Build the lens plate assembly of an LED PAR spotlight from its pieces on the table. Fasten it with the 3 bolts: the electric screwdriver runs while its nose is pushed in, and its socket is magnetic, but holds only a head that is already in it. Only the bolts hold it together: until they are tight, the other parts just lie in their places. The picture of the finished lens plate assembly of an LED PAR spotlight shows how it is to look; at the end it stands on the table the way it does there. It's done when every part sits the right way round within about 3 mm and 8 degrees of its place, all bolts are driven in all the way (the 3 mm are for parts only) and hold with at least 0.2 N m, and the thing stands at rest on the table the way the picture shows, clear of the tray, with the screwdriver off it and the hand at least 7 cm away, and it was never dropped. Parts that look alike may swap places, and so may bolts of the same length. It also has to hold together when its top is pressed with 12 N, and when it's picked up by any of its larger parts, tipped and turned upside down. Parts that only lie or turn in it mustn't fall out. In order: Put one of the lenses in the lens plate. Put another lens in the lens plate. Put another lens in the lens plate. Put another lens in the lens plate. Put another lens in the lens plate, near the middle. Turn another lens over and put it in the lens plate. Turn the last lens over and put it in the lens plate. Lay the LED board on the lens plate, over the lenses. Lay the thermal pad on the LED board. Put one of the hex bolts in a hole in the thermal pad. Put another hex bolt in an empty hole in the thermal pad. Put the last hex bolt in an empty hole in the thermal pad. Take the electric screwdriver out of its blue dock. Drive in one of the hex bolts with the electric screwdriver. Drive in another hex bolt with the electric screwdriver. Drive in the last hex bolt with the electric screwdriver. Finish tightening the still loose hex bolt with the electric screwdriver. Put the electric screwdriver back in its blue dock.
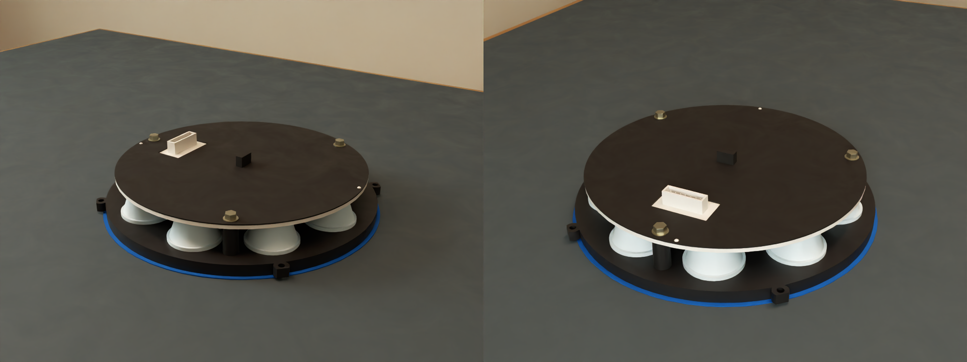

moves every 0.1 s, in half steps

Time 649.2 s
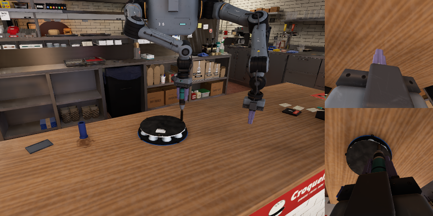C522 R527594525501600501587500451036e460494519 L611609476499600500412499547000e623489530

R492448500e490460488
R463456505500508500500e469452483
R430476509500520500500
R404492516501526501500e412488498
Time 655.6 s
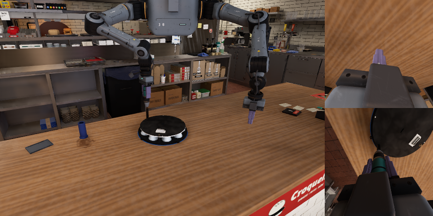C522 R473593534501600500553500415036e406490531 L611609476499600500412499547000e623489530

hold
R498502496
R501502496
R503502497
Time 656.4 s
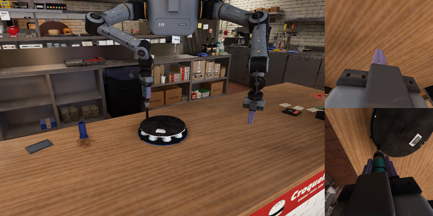C522 R473593533500600501554500416036e407490531 L611609476499600500412499547000e623489530

R497504503
R497504500
hold
R500502497
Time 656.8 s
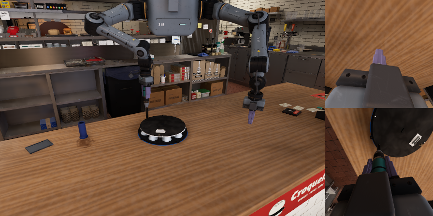C522 R472593533501600501553500415036e406490532 L611609476499600500412499547000e623489530

R503504497
R504504498
hold
R504504501
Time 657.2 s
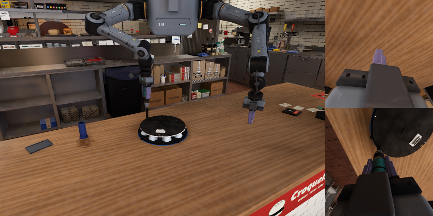C522 R473594533501600501553501416036e407490531 L611609476499600500412499547000e623489530

R503504503
R500504503
R499504501
R497506500
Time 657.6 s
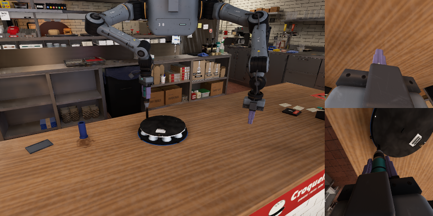C522 R473594533501600501553500415036e407491531 L611609476499600500412499547000e623489530

R500502497
R501498496
R504498496
R504500498
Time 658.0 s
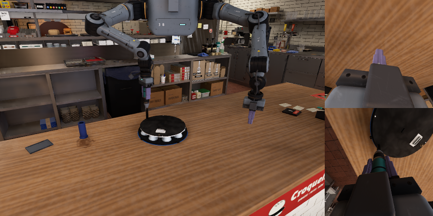C522 R473595533501600501553501415036e407491531 L611609476499600500412499547000e623489530

R504500501
R503500503
R500500503
R499502499
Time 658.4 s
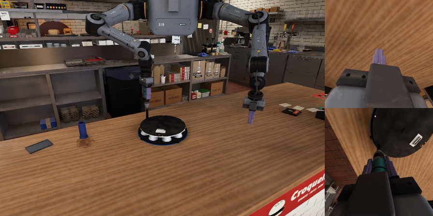C522 R473595533500600501553500415036e407491531 L611609476499600500412499547000e623489530

R499504499
hold
R500504500
hold
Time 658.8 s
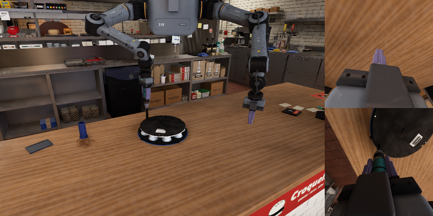C522 R473595533501600501553500415036e407491531 L611609476499600500412499547000e623489530

hold
hold
hold
hold
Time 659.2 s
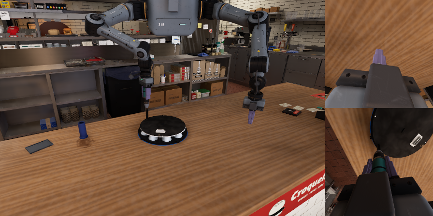C522 R473595533501600501553500415036e407491531 L611609476499600500412499547000e623489530

R500506500
hold
R500506500
hold
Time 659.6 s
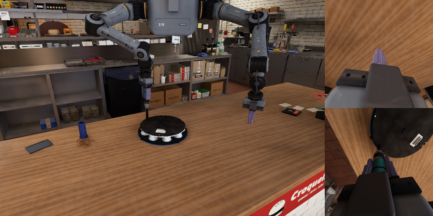C522 R473595533501600501553500415036e407491532 L611609476499600500412499547000e623489530

R500506500
R500508500
hold
hold
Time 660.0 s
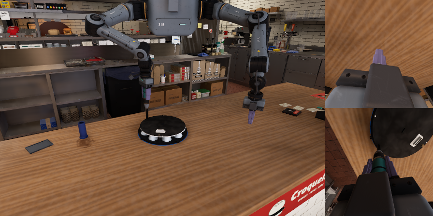C522 R473596533501600501554500416036e407492532 L611609476499600500412499547000e623489530

R500506500
hold
R500508500
hold
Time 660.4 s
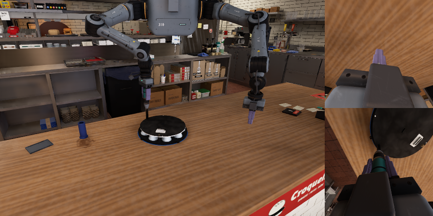C522 R473596533501600501554500416036e407492532 L611609476499600500412499547000e623489530

hold
R501506499
hold
hold
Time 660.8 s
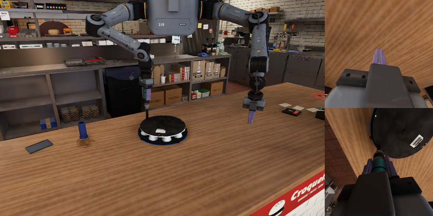C522 R473596533501600501554501416036e408492531 L611609476499600500412499547000e623489530

R500506500
hold
Re478558542
R500508500
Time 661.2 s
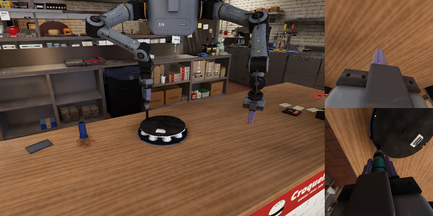C522 R473596533500600501554501416036e406497534 L611609476499600500412499547000e623489530

hold
R499502499
R499492499
R500482500
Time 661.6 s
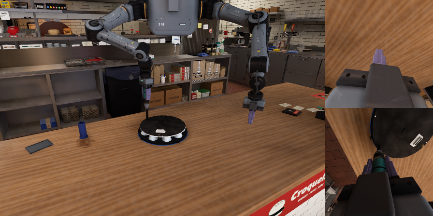C522 R473595533501600501553500415036e404498536 L611609476499600500412499547000e623489530

R500478500
R501464496
R502450489e506458478
R514456464500494500500e521450465
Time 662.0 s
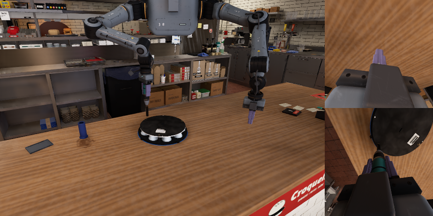C522 R473588533501600501553500415036e404494534 L611609476499600500412499547000e623489530

R528472428500484500500
R537486409500480500500
R538490405500480500500
R538494405500478500500
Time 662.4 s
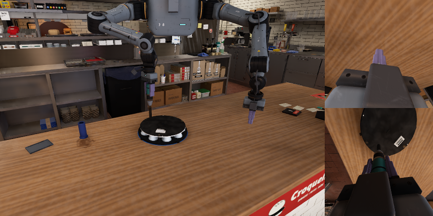C522 R480584515501600501564500423036e413488527 L611609476499600500412499547000e623489530

R538498405500478500500e559486468
R538500405497480500500
R537498403497480500500
R536502416500482500500
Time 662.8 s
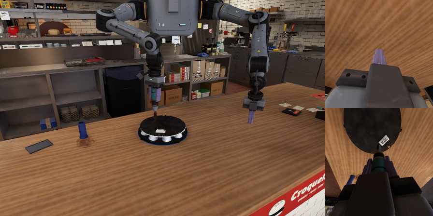C522 R488585494501600502576501435036e427486520 L611609476499600500412499547000e623489530

R536508430499482499500
R531518458497488500500
R519524488
R509518502
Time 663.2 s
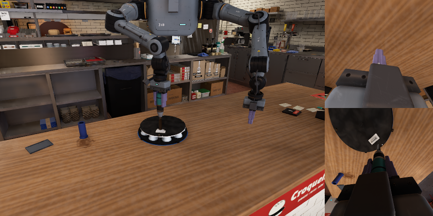C522 R495588485501600501581500441036e438488518 L611609476499600500412499547000e623489530

R502508504500500500500
R500500500
hold
hold
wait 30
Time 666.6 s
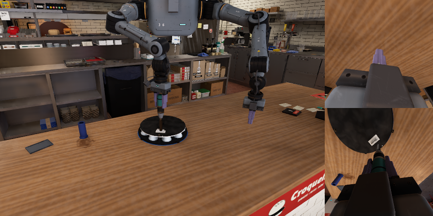C522 R495590485500600501581500441036e438489518 L611609476499600500412499547000e623489530

R495504493
R491510483
R488510484
R491506489
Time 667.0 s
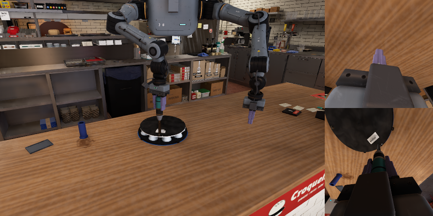C522 R493592482501600501581500441036e439490518 L611609476499600500412499547000e623489530

R494504495
R497504497
R499502499
R499502499
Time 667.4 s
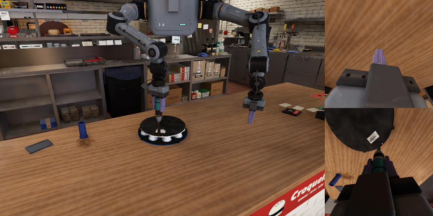C522 R492593482500600501581500441036e439490518 L611609476499600500412499547000e623489530

R499502499
R500502497
R503500497
R504500498
